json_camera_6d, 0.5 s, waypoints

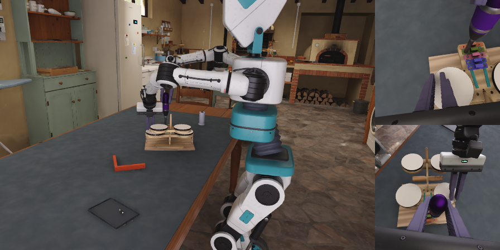R -121 -132 1525, -9 94 -34, -100 -6 7, 35. L -204 11 1497, -8 68 73, 99 0 11, 13. Base. Camera 1311, 4 -96 -29
{"right": {"position": [-0.121, -0.132, 1.525], "rotation": [-0.047, -0.348, -0.936, -0.995, -0.064, 0.074], "gripper": 0.035}, "left": {"position": [-0.204, 0.011, 1.497], "rotation": [-0.071, -0.736, 0.673, 0.994, 0.002, 0.106], "gripper": 0.013}, "base": [0.000, 0.000, 0.000]}

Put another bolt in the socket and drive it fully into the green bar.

{"right": {"position": [-0.122, -0.128, 1.526], "rotation": [-0.048, -0.350, -0.935, -0.995, -0.067, 0.076], "gripper": 0.025}, "left": {"position": [-0.203, 0.016, 1.498], "rotation": [-0.071, -0.731, 0.679, 0.995, -0.004, 0.099], "gripper": 0.013}, "base": [0.000, 0.000, 0.000]}
